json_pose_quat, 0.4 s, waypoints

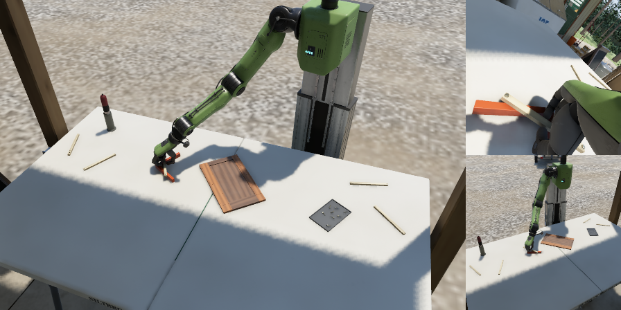R 538 -484 14, 0 -1 -100, 70 -72 1, 7, tips 18 31 106, 18 63 108, 6 43 74, -10 40 66. Base. Camera 1473 496 1197, -64 -42 -65, -54 84 -1
{"arm": {"position": [0.538, -0.484, 0.014], "rotation": [0.006, 0.927, 0.376, 0.000], "gripper": 0.007, "thumb": [0.018, 0.031, 0.106], "index": [0.018, 0.063, 0.108], "middle": [0.006, 0.043, 0.074], "ring": [-0.010, 0.040, 0.066]}, "base": [0.000, 0.000, 0.000]}

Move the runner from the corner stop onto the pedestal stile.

{"arm": {"rotation": [0.008, 0.927, 0.375, -0.001], "gripper": 0.000, "thumb": [0.018, 0.036, 0.106], "index": [0.019, 0.054, 0.108], "ring": [-0.010, 0.040, 0.065]}}
